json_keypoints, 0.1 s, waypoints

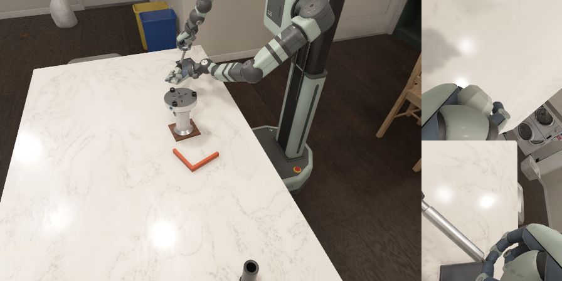R 478 -220 912, -21 -9 -97, 80 -59 -12, 0, tips 17 36 89, 17 47 91, 6 38 53, -8 36 47. L 618 -74 880, 93 -18 31, -27 23 93, 0, tips 31 -51 88, 17 -31 66, 4 -27 62, -7 -23 59. Base. Camera 745 1123 1613, -20 -68 -70, -96 29 -1
{"right": {"points": [503.1, -209.4, 1028.7, 469.6, -214.3, 913.2, 485.6, -226.1, 910.8], "thumb": [16.9, 36.0, 89.3], "index": [17.1, 47.0, 90.8], "middle": [5.7, 38.1, 52.9], "ring": [-8.4, 36.3, 46.6]}, "left": {"points": [506.0, -53.1, 842.8, 615.2, -72.0, 889.8, 620.6, -76.7, 871.1], "thumb": [31.2, -51.0, 87.6], "index": [16.6, -30.7, 65.8], "middle": [4.5, -26.8, 62.5], "ring": [-7.3, -23.4, 59.2]}, "base": [0.0, 0.0, 0.000]}

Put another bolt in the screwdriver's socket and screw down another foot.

{"right": {"points": [504.3, -210.1, 1029.8, 469.1, -213.9, 914.7, 485.6, -225.9, 911.9], "thumb": [18.3, 46.0, 83.2], "index": [17.6, 37.9, 85.3], "middle": [5.7, 36.7, 53.1], "ring": [-8.4, 35.7, 47.0]}, "left": {"points": [506.1, -53.2, 844.2, 615.5, -72.1, 890.8, 620.8, -76.9, 872.2], "thumb": [28.7, -60.8, 82.1], "index": [16.8, -36.4, 42.5], "middle": [4.7, -37.8, 44.5], "ring": [-8.2, -34.3, 40.2]}, "base": [0.1, -0.6, 0.000]}
